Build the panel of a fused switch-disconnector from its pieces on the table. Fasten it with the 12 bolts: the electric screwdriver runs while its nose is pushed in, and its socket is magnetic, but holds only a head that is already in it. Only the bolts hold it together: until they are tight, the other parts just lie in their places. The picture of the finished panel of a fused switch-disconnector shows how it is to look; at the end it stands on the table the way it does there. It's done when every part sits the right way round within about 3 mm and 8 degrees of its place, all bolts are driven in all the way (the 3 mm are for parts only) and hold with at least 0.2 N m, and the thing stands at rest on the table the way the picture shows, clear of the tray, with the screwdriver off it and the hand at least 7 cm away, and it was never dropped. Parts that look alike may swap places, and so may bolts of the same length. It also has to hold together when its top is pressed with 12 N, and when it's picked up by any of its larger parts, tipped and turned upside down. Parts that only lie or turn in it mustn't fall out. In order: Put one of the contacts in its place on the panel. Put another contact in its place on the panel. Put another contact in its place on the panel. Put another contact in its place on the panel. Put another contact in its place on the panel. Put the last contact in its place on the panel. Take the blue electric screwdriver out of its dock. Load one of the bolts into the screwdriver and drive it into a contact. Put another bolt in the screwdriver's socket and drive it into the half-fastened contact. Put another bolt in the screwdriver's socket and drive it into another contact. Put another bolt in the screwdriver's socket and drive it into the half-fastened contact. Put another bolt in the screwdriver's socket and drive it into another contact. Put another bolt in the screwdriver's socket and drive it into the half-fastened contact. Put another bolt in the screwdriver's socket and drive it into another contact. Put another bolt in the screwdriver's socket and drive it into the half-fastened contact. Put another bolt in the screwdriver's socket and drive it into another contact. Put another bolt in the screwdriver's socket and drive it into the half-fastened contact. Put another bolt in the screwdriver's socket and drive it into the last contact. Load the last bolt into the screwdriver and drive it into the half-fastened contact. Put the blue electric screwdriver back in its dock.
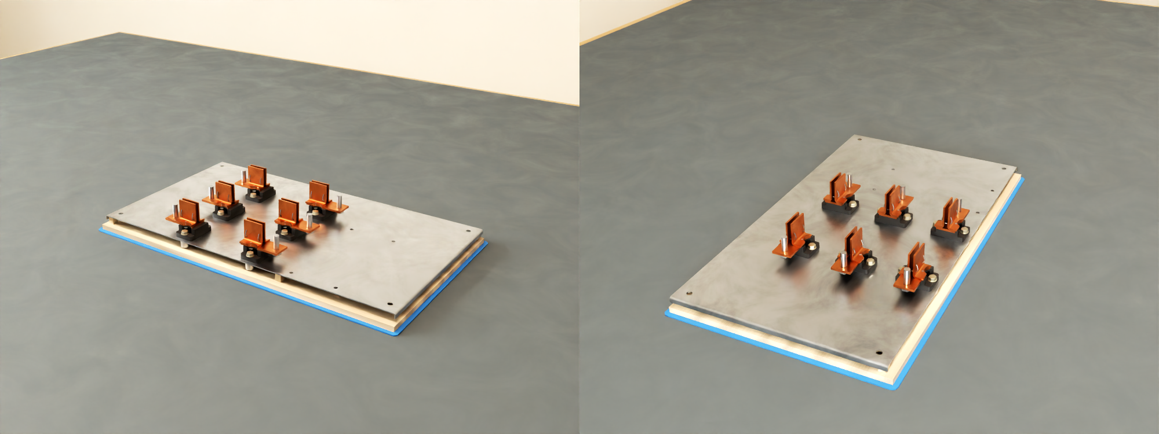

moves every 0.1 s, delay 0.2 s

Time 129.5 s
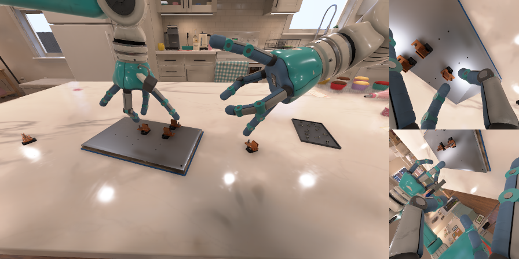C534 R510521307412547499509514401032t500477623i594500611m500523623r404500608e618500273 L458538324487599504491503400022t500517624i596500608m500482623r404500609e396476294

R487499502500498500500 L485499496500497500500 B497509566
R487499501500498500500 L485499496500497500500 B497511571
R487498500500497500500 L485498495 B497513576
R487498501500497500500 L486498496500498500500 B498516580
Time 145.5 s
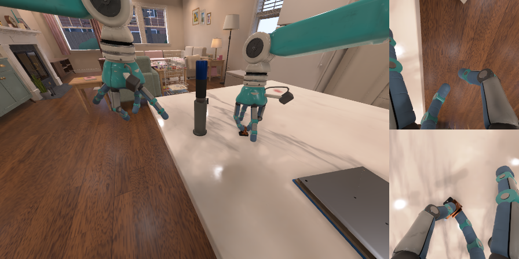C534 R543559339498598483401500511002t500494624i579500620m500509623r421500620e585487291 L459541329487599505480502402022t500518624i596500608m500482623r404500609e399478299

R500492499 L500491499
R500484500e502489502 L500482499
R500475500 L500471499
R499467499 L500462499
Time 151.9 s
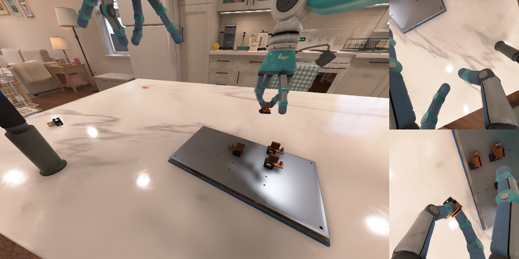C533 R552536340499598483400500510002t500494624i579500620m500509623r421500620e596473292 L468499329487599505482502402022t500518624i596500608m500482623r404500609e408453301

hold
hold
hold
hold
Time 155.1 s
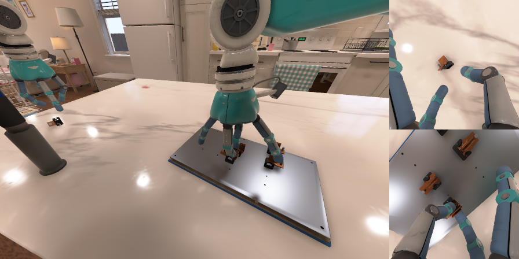C533 R521547305514599492450500413002t500494624i579500620m500509623r421500620e583478295 L379542352488599509560500580032t500522624i596500608m500477623r404500609e371473278

L497511499
L499504500
L500500499
hold
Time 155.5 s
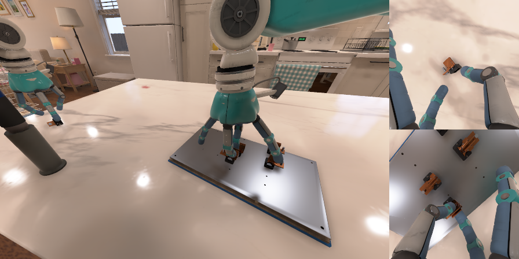C533 R521547305514599492450500413002t500494624i579500620m500509623r421500620e583478295 L377548352488599509561500580032t500522624i596500608m500477623r404500609e371476278

hold
hold
hold
hold
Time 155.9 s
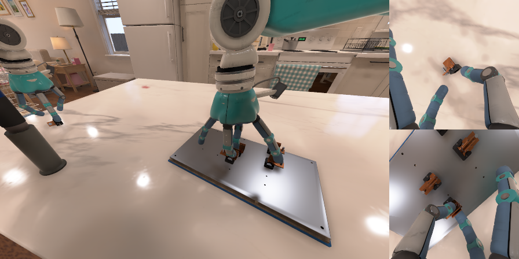C533 R521547305514599492450500413002t500494624i579500620m500509623r421500620e583478295 L377548352488599509561500580032t500522624i596500608m500477623r404500609e371476278

hold
hold
hold
hold
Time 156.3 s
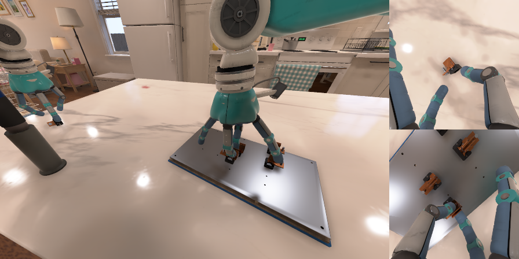C533 R521547305514599492450500413002t500494624i579500620m500509623r421500620e583478295 L377548352488599509561500580032t500522624i596500608m500477623r404500609e371476278

hold
hold
hold
hold
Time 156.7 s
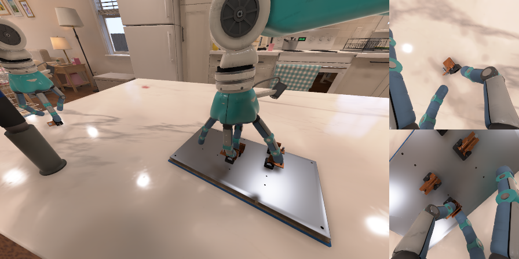C533 R521547305514599492450500413002t500494624i579500620m500509623r421500620e583478295 L377548352488599509561500580032t500522624i596500608m500477623r404500609e371476278

hold
hold
hold
hold
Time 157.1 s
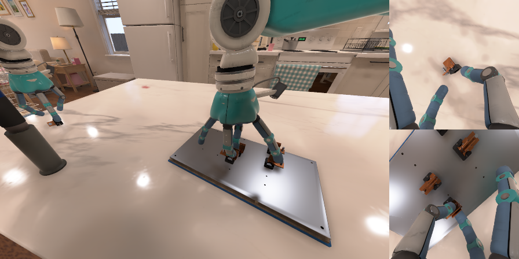C533 R521547305514599492450500413002t500494624i579500620m500509623r421500620e583478295 L377548352488599509561500580032t500522624i596500608m500477623r404500609e371476278

hold
hold
hold
R501501498501500499500
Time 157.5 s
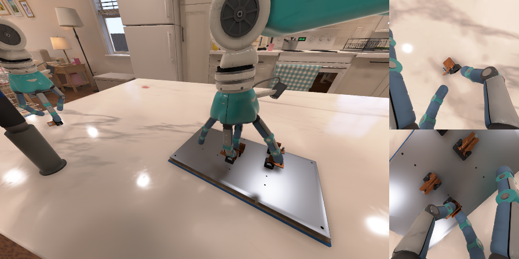C533 R521547305514599492450500413002t500494624i579500620m500509623r421500620e583478295 L377548352488599509561500580032t500522624i596500608m500477623r404500609e371476278

R501504498
R501508497501500499500
R502509498501500499500
R502507498
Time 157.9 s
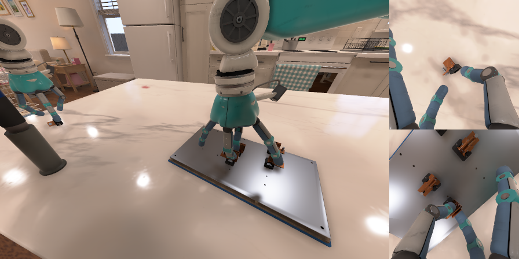C533 R522550304516599493450502414002t500494624i579500620m500509623r421500620e583479295 L377548352488599509561500580032t500522624i596500608m500477623r404500609e371476278

R501503499
R500501499
hold
R500499499
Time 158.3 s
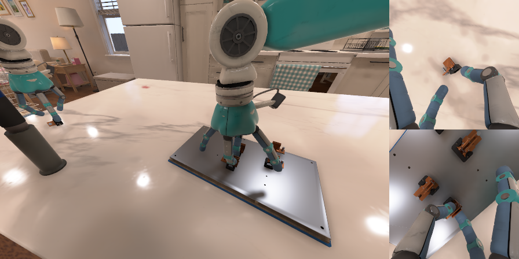C533 R522552304516599493450502414002t500494624i579500620m500509623r421500620e583480295 L377548352488599509561500580032t500522624i596500608m500477623r404500609e371476278

R500499499
hold
hold
hold
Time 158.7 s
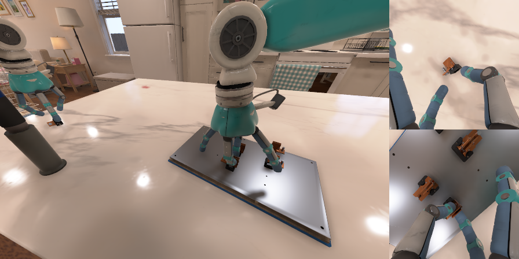C533 R522552304516599493450502414002t500494624i579500620m500509623r421500620e583481295 L377548352488599509561500580032t500522624i596500608m500477623r404500609e371476278

hold
hold
hold
hold
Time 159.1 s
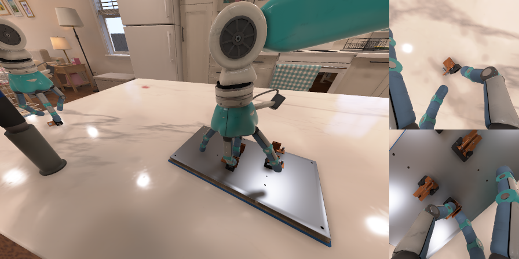C533 R522552304516599493450502414002t500494624i579500620m500509623r421500620e582481295 L377548352488599509561500580032t500522624i596500608m500477623r404500609e371476278

hold
Rt500507496
hold
hold
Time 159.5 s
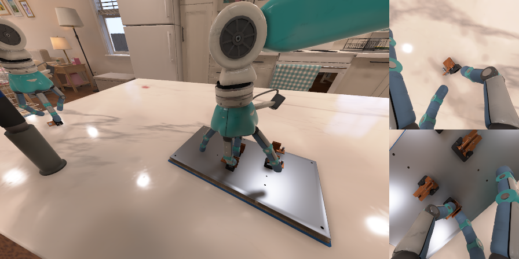C533 R522552304516599493450502414002t500494624i579500620m500509623r421500620e582481295 L377548352488599509561500580032t500522624i596500608m500477623r404500609e371476278

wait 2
Rt500503499m500495498
Rt500499500m500501500
Rt500498500m500502500
Rt500497500m500503500
R500499500t500497500m500504500
Rt500491500i506500497m500508500r494500497
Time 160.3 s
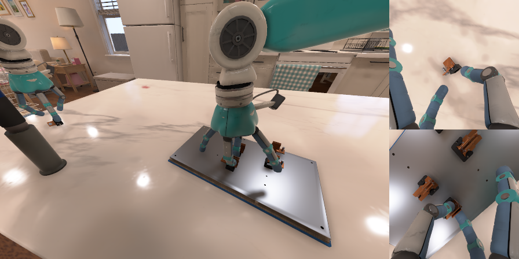C533 R522552304516598493450502414006t500491624i579500620m500511624r421500620e583481295 L377548352488599509561500580032t500522624i596500608m500477623r404500609e371476278

Rt500492499i511500493m500506500r490500494
Rr489500493
Ri507500495r490500492
Ri508500494r492500494
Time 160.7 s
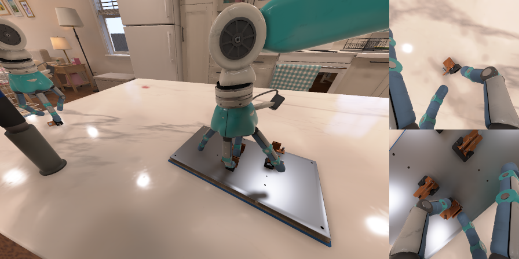C533 R522552304516598493450502414021t500483623i589500615m500518623r411500614e582481295 L377548352488599509561500580032t500522624i596500608m500477623r404500609e371476278

Ri506500495
Rr497500497
R500498499i503500498
hold
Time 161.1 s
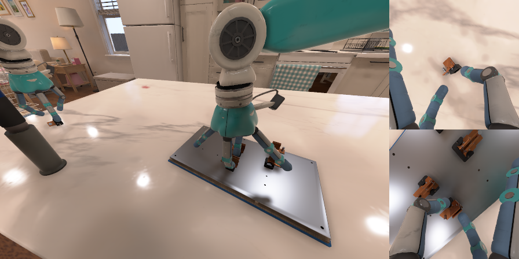C533 R522552304516599493450502414022t500482623i594500611m500518624r404500609e582481295 L377548352488599509561500580032t500522624i596500608m500477623r404500609e371476278

R500496499r497500497
R500493499r497500497
R500487499
R500481499
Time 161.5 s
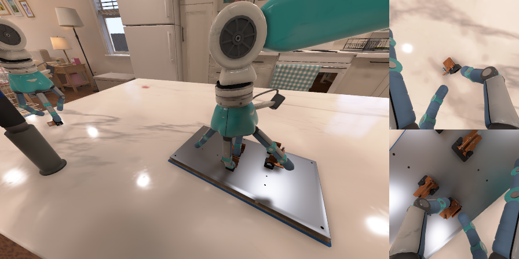C533 R522551304516598493450502413022t500482623i596500609m500518624r407500611e583480295 L377548352488599509561500580032t500522624i596500608m500477623r404500609e371476278

R500477500e500484502
R500476499 Le501496501
R500478499
R500484499
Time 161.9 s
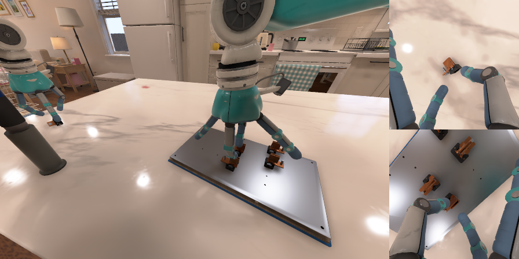C533 R522541304516599493450502414022t500482623i596500608m500518624r407500612e583474295 L376548352488599509561500580032t500522624i596500608m500477623r404500609e371475278

R500491499
L500498500
hold
hold
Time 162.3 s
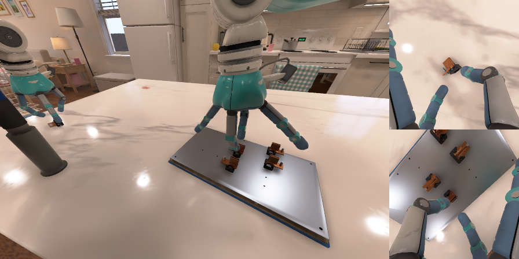C534 R526537300516599493449502414022t500482623i596500608m500518624r407500612e588470291 L381546348488599509561500579032t500522624i596500608m500477623r404500609e375473275

hold
hold
hold
R500498499
hold
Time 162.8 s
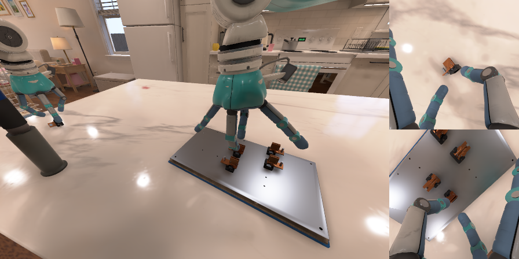C534 R526537300516599493449502414022t500482623i596500608m500518624r407500612e588470291 L381546348488599509561500579032t500522624i596500608m500477623r404500609e376473275

hold
hold
hold
L499502499
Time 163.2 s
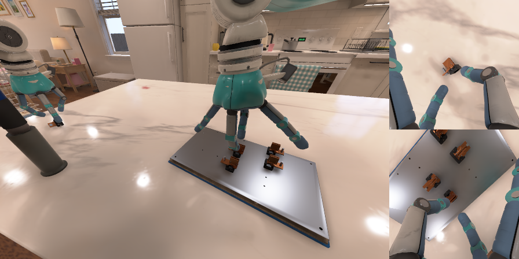C534 R526537300516599493449502414022t500482623i596500608m500518624r407500612e588470291 L381546349488599509561500579032t500522624i596500608m500477623r404500609e376473275

L499507500
L498512501
L498515501
L498513501501500501500
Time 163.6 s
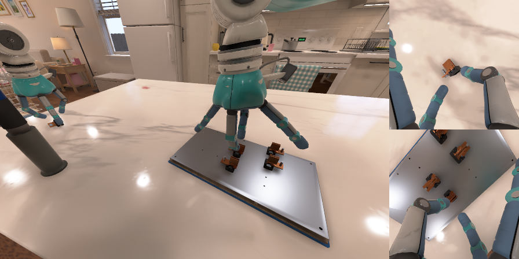C534 R526537300516599493449502414022t500482623i596500608m500518624r407500612e588470291 L380550349488599509561500579032t500522624i596500608m500477623r404500609e376475275

L499507500
L500502500
L500500499
L500500499
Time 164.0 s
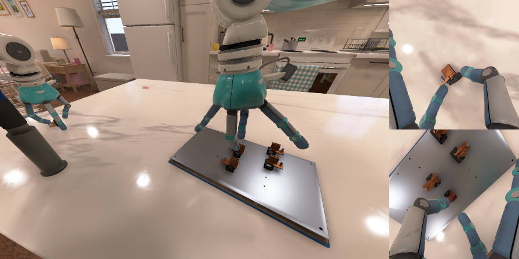C534 R526537300516599493449502414022t500482623i596500608m500518624r407500612e588470291 L380554349487599510561500579032t500522624i596500608m500477623r404500609e377477276

hold
hold
Lt500494500m500505500
hold
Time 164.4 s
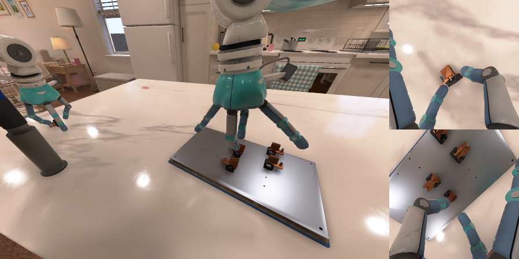C534 R526537300516599493449502414022t500482623i596500608m500518624r407500612e588470291 L380555349487599510561500579032t500522624i596500608m500477623r404500609e377477276

Lt500494500m500505500
Lt500494500m500506500
Lt500494500m500506500
Lt500494500m500506500
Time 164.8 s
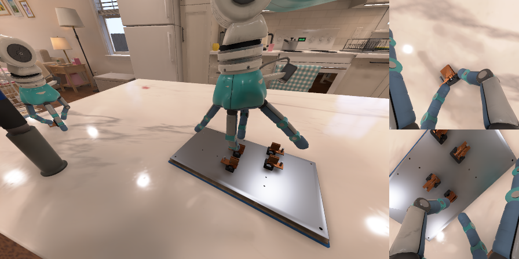C534 R526537300516599493449502414022t500482623i596500608m500518624r407500612e588470291 L380555349487599510561500579017t500514624i596500608m500483624r404500609e377477276

Lt500497498m500504498
Lt500494496i497500503m500509495r503500502
Li495500504m500510494r505500504
Lt500493497i495500504m500511495r505500504
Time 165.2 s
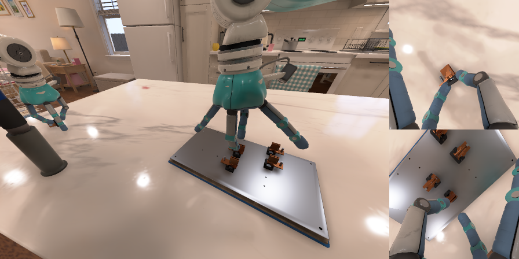C534 R526537300516599493449502414022t500482623i596500608m500518624r407500612e588470291 L380555349487599510561500579015t500513624i596500609m500484624r405500609e377477276

Li495500504m500510496r505500504
Li495500504r505500504
Li495500504r506500504
Li494500504r506500504
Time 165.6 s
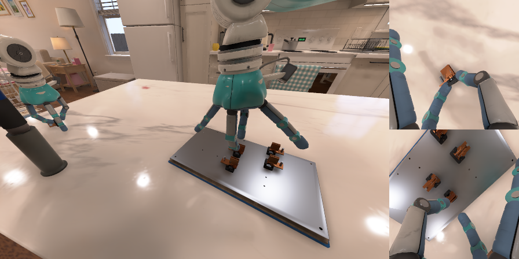C534 R526537300516599493449502414022t500482623i596500608m500518624r407500612e588470291 L380555349487599510561500579014t500513624i590500614m500485624r411500614e377477276

Lr506500504
Li496500502r506500503
Li496500502r505500503
Li496500502
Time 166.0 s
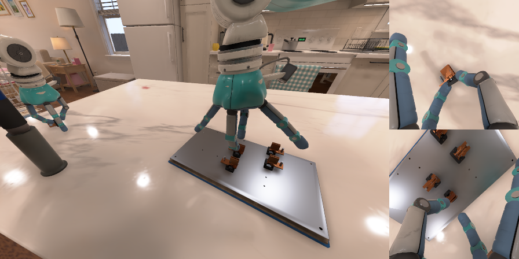C534 R526537300516599493449502414022t500482623i596500608m500518624r407500612e588470291 L380555349487599510561500579014t500513624i584500618m500485624r418500618e377477276

Li496500502
hold
hold
hold
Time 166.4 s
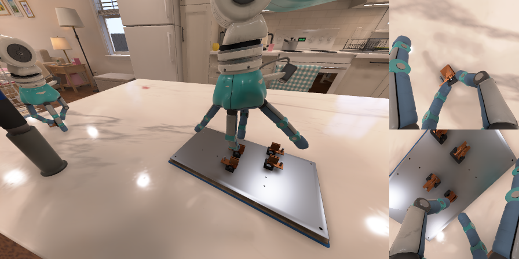C534 R526537300516599493449502414022t500482623i596500608m500518624r407500612e588470291 L380555349487599510561500579014t500513624i580500620m500485624r421500620e377477276

hold
hold
hold
Lm500510495
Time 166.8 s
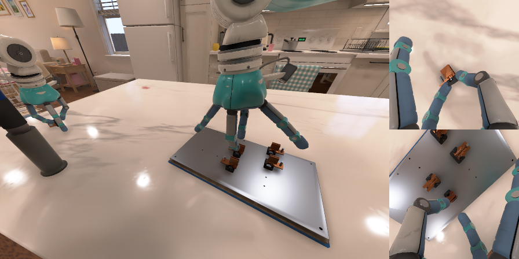C534 R526537300516599493449502414022t500482623i596500608m500518624r407500612e588470291 L380555349487599510561500579014t500513624i579500620m500485624r421500620e377477276

hold
hold
R500497500500502500500 L500496499t500489494i501500500m500515492r499500499
R501495500501508501500 L500492499t500484491m500522487
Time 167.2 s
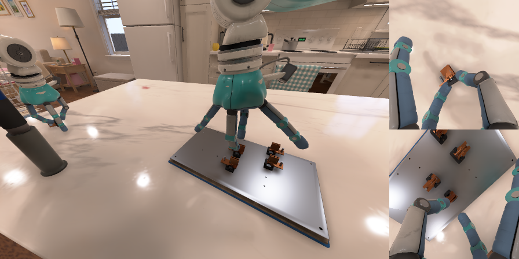C534 R526537300516599493449502414022t500482623i596500608m500518624r407500612e588470291 L380555349487599510561500579014t500513624i579500620m500485623r421500620e377477276

R502492500503517504500 L501485500t500483490i499500501m500524486r501500501
R503489499504529507500 L503477500500499499500i498500501r503500501
R505486499503537508500 L508473501500496498500r504500502
R506485500502541509500 L517475504500492496500
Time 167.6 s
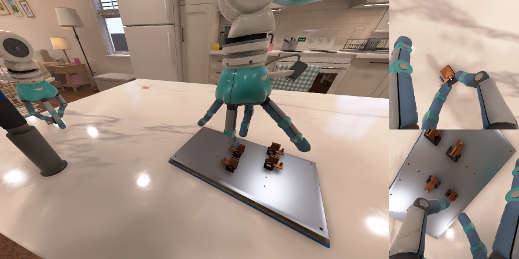C534 R527534300508599493429501429022t500482623i596500608m500518624r407500612e592469290 L381549349488599510561500580013t500512623i579500621m500485623r421500621e377475275

R506484500501543510500 L528480506500488494500i498500501
R506483500499545511500 L536484508501484493500
R506483500496546512500 L541487509501482492500
R506483500493546512500 L545488509500481491500
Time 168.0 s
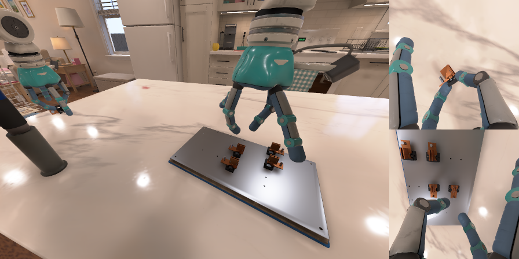C534 R529528300490599495402489485022t500482623i596500608m500518624r407500612e604470286 L391541352494599509546495589013t500512623i577500621m500485623r424500622e379472278

R506483500491545512500e526499486 L546488507499486491500
R505483500490543511500 L545488503499498490500
R505484500488542511500 L542488497500514490500
R505484500486542512500 L539487491502529489500
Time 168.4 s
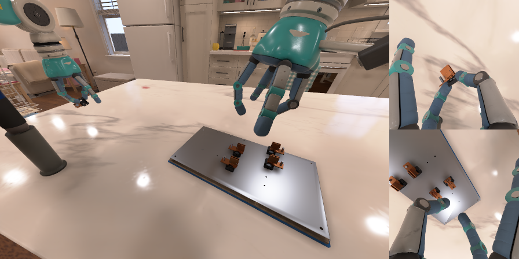C533 R527524305470595497417475550022t500482623i596500608m500518624r407500612e612472284 L407539359506600508528491595013t500512623i577500622m500485623r424500622e380475287

R506484500483543513500 L538488487505540489500
R506483499481542514500 L537489486508544488500
R506484499479541514500e521499481 L536489485510545488500
R506484500477540514500 L536489485512545487500
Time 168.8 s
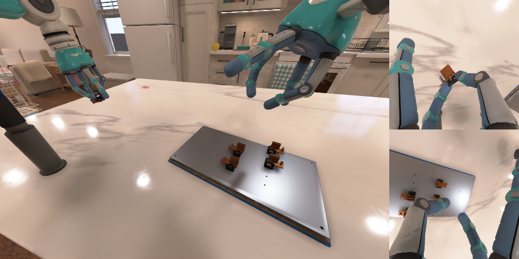C533 R529517305451587499468483593022t500482623i596500608m500518624r407500612e621473277 L424534355526597506570477567013t500512623i577500622m500485623r424500622e379476286

R506484500474538514500 L536488486515543487500
R506484500472537515500 L535489487517541487500
R506484500472535515500 L535489487518539487500
R506484500471532514500 L536489486520539487500
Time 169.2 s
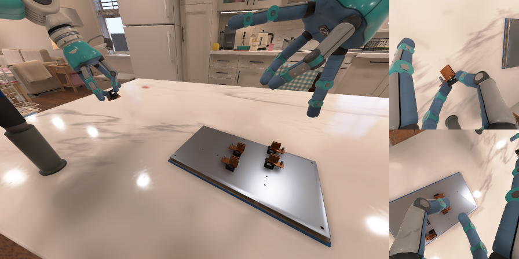C533 R531510305434575502525519595022t500482623i596500608m500518624r407500612e629473269 L440530349546589503589454506013t500512623i577500622m500485623r424500622e379480285

R505485500470530514500 L537489485523539486500e502512499
R505484501468529515500 L538488485526538485500
R505484500467527515500 L538489485528537485500
R505485500468524514500e508496487 L537489485530535484500
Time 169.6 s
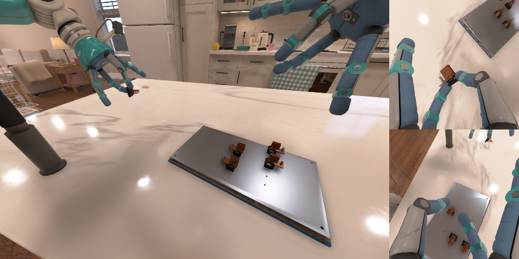C533 R533504305421561504552564556022t500482623i596500608m500518624r407500612e635472262 L456525343563577500564448443013t500512623i577500622m500485623r424500622e380485285

R503488500474519512500 L536489485531533484500
R502492500482512508500 L536489485533531484500
R501495499490506505500 L538490484533528484500
L537489482530524485500
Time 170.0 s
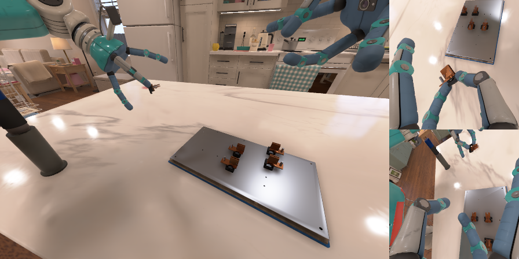C534 R538496302413549507549587509022t500482623i596500608m500518624r407500612e641470253 L479518333580559496509482402013t500512623i577500622m500485623r424500622e388493281

L534488478525518488500
R500498498500500500500 L531488473516511492500
R498499499 L529489469508505496500
R493502500 L529488465503502498500
